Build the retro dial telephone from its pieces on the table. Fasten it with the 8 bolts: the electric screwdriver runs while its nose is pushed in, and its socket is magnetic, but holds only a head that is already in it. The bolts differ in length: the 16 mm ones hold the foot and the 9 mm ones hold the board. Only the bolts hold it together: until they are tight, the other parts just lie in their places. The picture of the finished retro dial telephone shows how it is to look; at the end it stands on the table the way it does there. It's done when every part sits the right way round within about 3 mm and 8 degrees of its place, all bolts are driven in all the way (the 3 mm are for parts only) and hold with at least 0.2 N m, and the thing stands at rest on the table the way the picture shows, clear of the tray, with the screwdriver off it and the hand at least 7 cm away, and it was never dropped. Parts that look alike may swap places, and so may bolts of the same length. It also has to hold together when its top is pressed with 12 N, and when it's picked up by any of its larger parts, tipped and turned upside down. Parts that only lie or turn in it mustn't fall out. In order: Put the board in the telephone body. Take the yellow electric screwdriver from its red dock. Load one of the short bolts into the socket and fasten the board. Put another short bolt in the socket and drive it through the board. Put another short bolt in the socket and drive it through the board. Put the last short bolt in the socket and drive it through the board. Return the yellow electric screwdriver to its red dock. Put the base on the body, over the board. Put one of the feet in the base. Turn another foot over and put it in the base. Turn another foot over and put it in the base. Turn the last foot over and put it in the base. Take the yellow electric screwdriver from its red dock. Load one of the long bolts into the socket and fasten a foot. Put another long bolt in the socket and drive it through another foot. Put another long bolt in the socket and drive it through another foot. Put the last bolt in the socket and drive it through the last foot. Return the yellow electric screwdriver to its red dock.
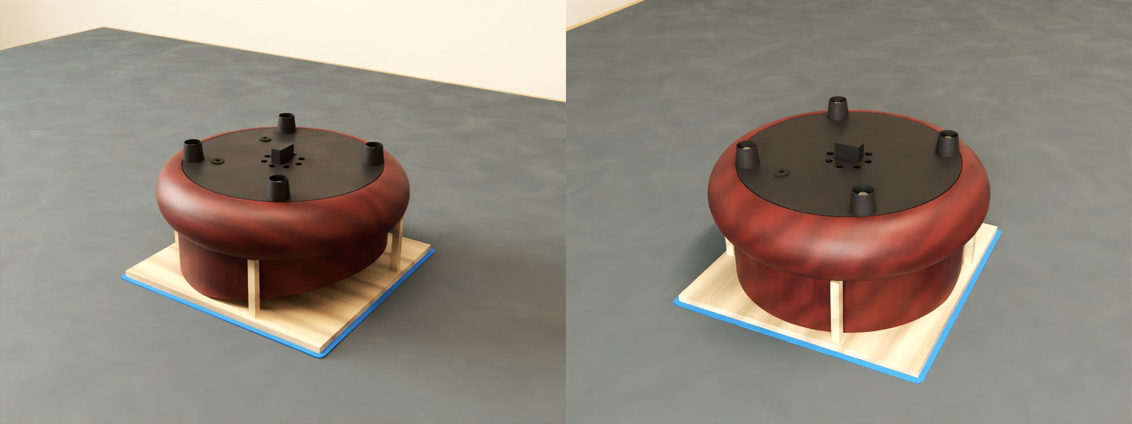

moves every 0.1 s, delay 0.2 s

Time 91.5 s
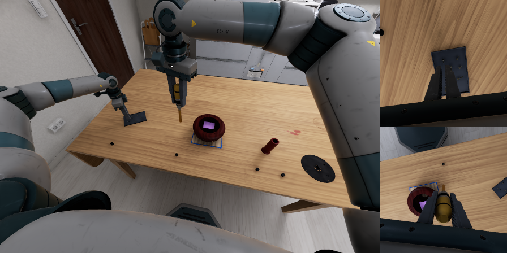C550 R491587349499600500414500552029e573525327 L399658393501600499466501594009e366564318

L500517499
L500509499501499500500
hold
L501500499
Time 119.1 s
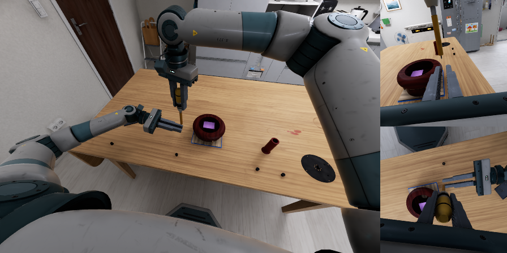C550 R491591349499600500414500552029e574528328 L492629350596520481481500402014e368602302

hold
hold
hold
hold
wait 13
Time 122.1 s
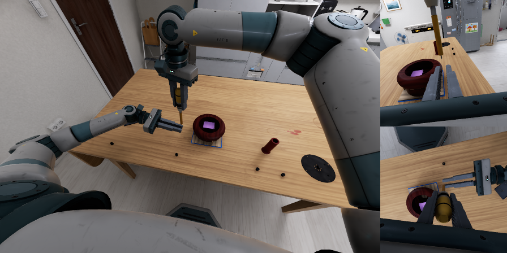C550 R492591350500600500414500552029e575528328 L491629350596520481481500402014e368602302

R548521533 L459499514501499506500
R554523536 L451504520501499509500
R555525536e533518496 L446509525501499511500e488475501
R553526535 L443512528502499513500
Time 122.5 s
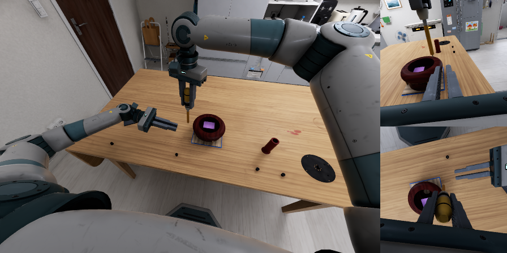C550 R503597358499600500415500552029e585533328 L481629353595524482482500402014e363597299

R544528529 L441514530502499515500
R533531520 L440515530502499516503
R520533512 L439516530502498516500
R510535505 L439516530502498516496
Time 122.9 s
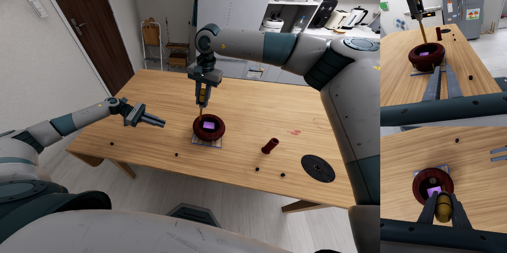C550 R519606369499600500415499552029e593539326 L463633362591537484483499401014e360589300

R504530502 L440516530502498516500
R502524500 L439516530502498516500
R502514499 L440516530503498516500
L441516530503498516500
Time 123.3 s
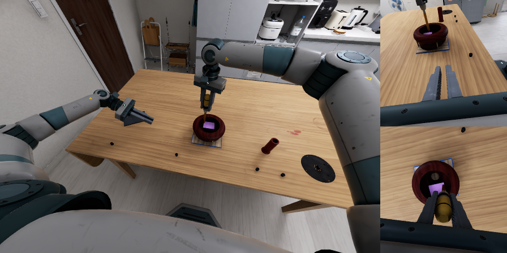C550 R522617372500600500414500552029e595546326 L444639371584552486485498401013e359585302

R501501498 L441515530503498516500
L440515531502498516500
L439514531502497516500
L438514531503497516500
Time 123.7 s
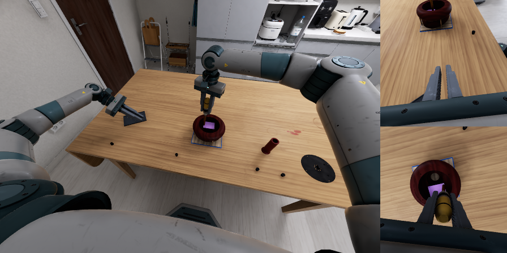C550 R522620372500600500415500552029e595547326 L425644381575566490488498401013e361583305

L438514531503497516500
L438514530503498516500
L440514530503498516500
L442513529503498516500
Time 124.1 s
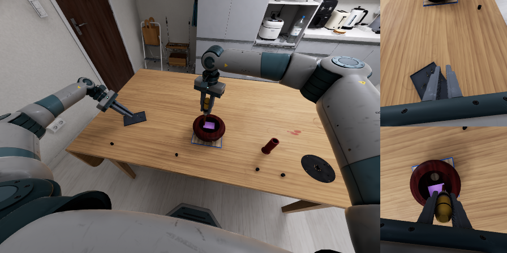C550 R522620372500600500415500552029e595547326 L405649391563577494491499400013e365582312

L453510524502498513500
L464507517502499510500
L479503510501499507500
L489501505
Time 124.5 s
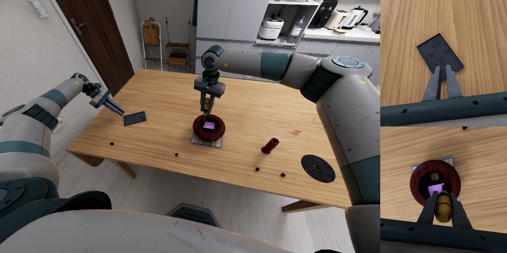C550 R522620372500600500415500552029e595547326 L387653400551586496493500400013e373580321

L497500501
hold
L501498499501500501500
hold
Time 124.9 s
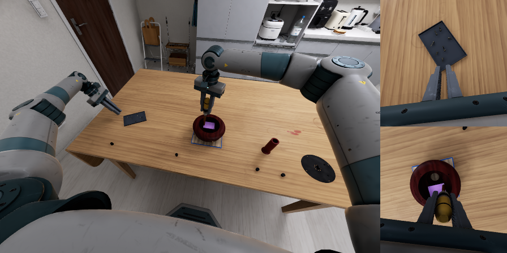C550 R522620372500600500414500552029e595547326 L383654402548588497494500400013e375579323

L501498498
hold
hold
hold
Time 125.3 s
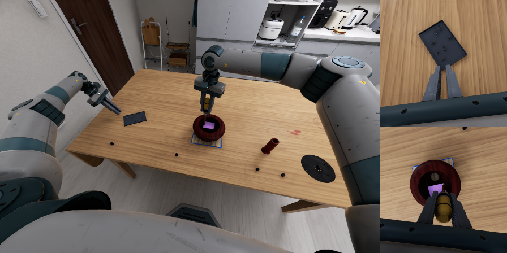C550 R522620372500600500414500552029e595547326 L383654402547588498494501400013e374579322

hold
hold
hold
hold
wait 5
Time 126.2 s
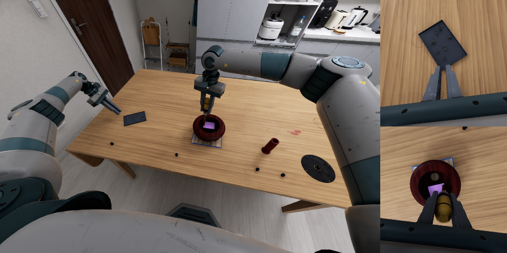C550 R522620372500600500414500552029e595547326 L383654402547588498494501400013e374579322

hold
hold
hold
hold
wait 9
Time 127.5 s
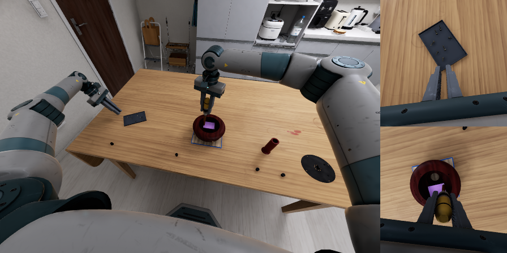C550 R522620372500600500414500552029e595547326 L383654402547588498494501400013e374579322

hold
hold
hold
hold
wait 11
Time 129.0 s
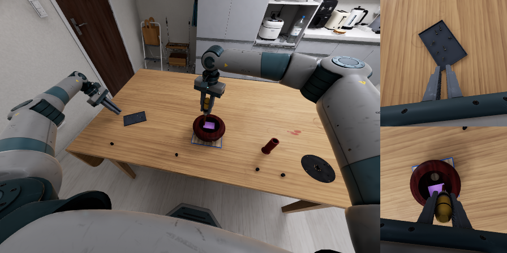C550 R522620372500600500414500552029e595547326 L383654402547588498494501400013e374579322

hold
hold
hold
hold
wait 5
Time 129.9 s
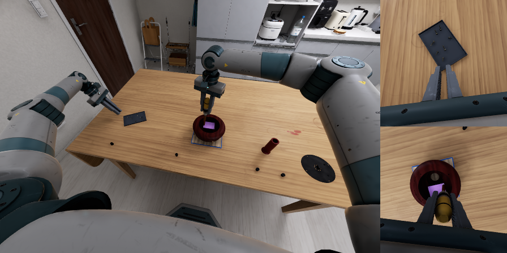C550 R522620372500600500414500552029e595547326 L383654402547588498494501400013e374579322

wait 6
R501499499 L505500498
R501501498 L510502497
R501503498 L519506497500501500500
R502504498 L527511495
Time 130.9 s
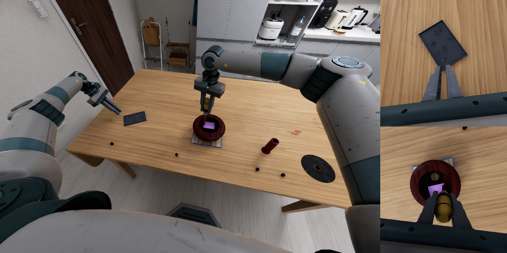C550 R522620372500600500414500552029e595547326 L384655402547588498494501400013e374580322

R502504498 L530515495
R502503498 L529518495500501500500
R501503498 L522517496
L515515497
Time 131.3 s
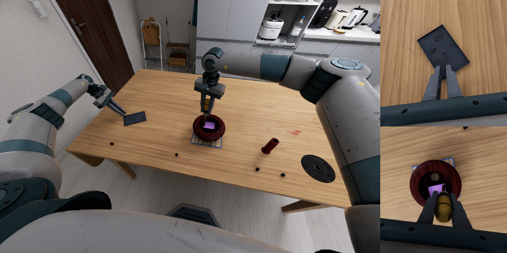C550 R523622371500600500415500552029e595548326 L392659401547588497493500400013e373583320

R501502499 L508511498
R501501499 L504507498
R501501498 L501503498
hold
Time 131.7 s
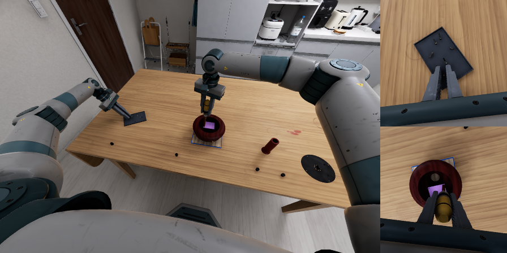C550 R523623372500600500414500552029e595548326 L395664401547588497492500400013e374585320

hold
hold
L501498499500500500487
hold
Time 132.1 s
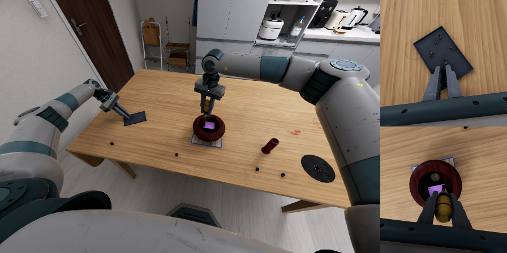C550 R523623372499600500415499552029e595548326 L395664401547588497492500400013e374585320

hold
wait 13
L501497498
L501494498
L502491499501494500500e492494495
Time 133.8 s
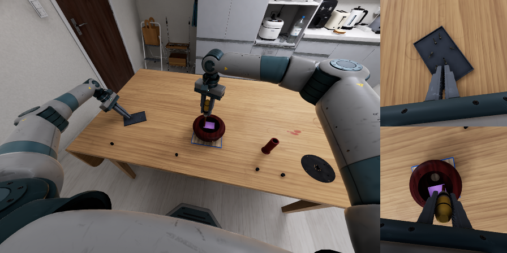C550 R523623372499600500415499552029e595548326 L395664401547588497492500400006e374585320

L503489500501486500500
L503491501500478500500
L503496501500473499500
L503502501500476499500
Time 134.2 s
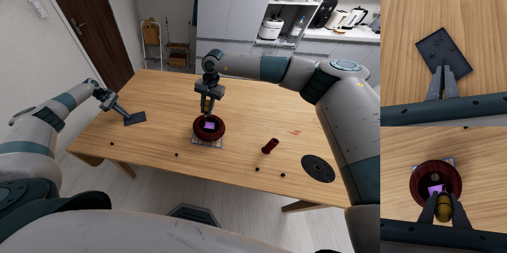C550 R523623371499600500415500552029e595549326 L396662401547588501500501400006e370583316

L503506500500483499500
L502507500
L501505499500496500500
hold
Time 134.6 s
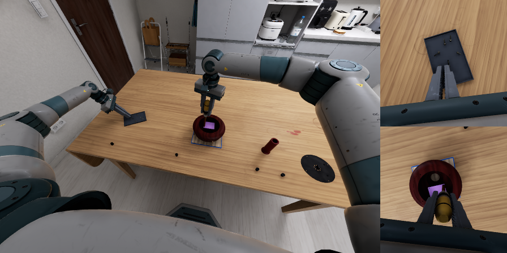C550 R523623372500600500415499552029e596549326 L396663402546588512524500403006e365583311

L501501499501499500515
L500499499501500500504
hold
hold
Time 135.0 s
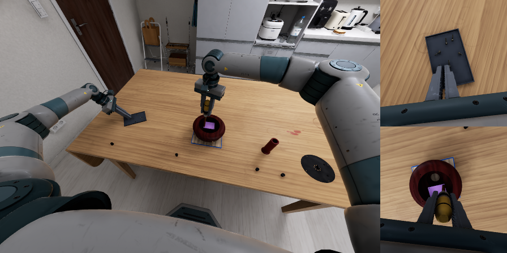C550 R523623372499600500415499552029e595549326 L396665402546588513526500404021e365584310

L501499499
hold
hold
hold
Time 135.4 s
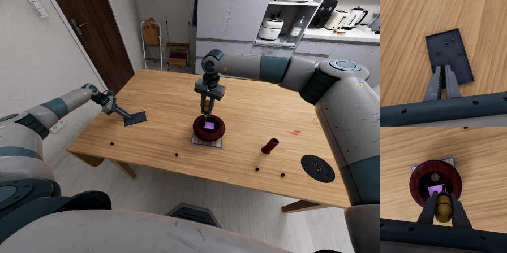C550 R523623372499600500415499552029e595549326 L396665402546588513526501403010e365584310

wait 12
L500498499499500503500
L499498498499500505500
L496498498497500511500
L493498497496500517500
L491499496494500523500
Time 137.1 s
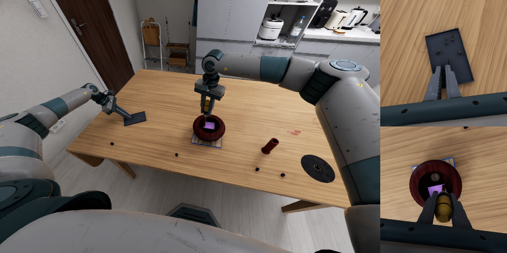C550 R523623372499600500415499552029e595549326 L396665402543589512526501403010e365583311

L490500496493500526500
L489501496493500526500
L489501497494500524500
L491501498496500519500
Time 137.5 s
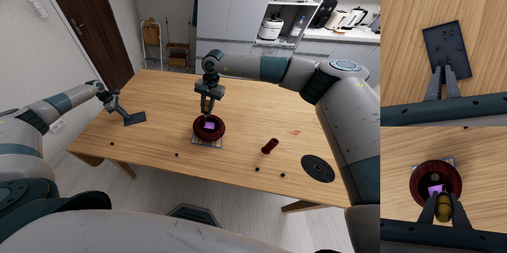C550 R523623372499600500415499552029e596549326 L393665401521597506526500403010e367580315

L494501498497500513503
L497500498499500507503
L500500498499500503494
hold
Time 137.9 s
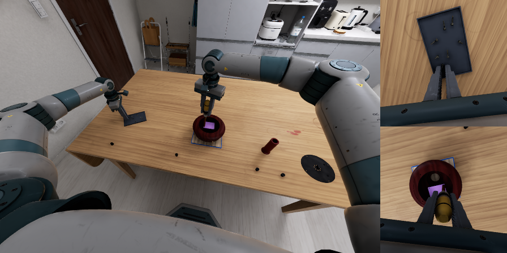C550 R523623372499600500415499552029e595549326 L390666400502600501526500403013e370579318

hold
hold
hold
hold
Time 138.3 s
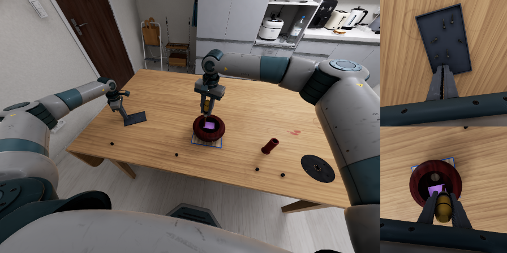C550 R523623372499600500415499552029e595549326 L390666400500600500526500403004e370579319

L502498500
L503498500
L504498500500500500495
hold
L503498499
